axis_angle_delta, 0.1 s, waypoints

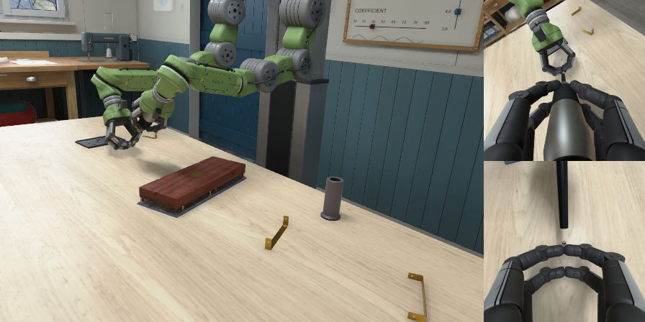R 572 -78 27, 0 59 -81, 100 0 0, 0, tips 18 -7 130, 18 6 131, -18 6 130, -18 -6 130. L 573 52 141, -3 -76 -65, -89 31 -33, 12, tips 18 15 144, 18 -13 144, -18 -13 145, -18 15 144. Base. Camera 1110 1116 423, -62 -71 -32, -76 64 5

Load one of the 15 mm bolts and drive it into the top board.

right position: 0.0 0.0 0.0; rotation: -0.71 0.34 -0.61 0.5; thumb: 0.0 0.2 -0.1; index: 0.0 -0.4 -0.2; middle: 0.0 -0.3 -0.2; ring: 0.0 0.2 -0.1
left position: 0.0 -1.2 -0.8; rotation: 0.12 -0.98 -0.18 0.6; gripper: 0.0; thumb: -0.2 -1.5 -0.7; index: 0.3 2.4 -1.3; middle: 0.2 2.5 -1.3; ring: 0.2 -2.6 -1.3
base: 0.0 0.0 0.0
